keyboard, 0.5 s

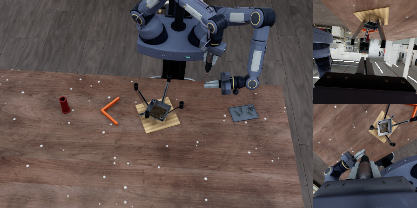R 277 1244 1165, 0 100 0, -85 0 52, 31. L 285 1423 1164, -97 22 6, -6 1 -100, 4. Base. Camera 1661, 2 81 59, 100 -2 0

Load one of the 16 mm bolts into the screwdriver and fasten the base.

R> f1 q39 x31 L> r1 x4
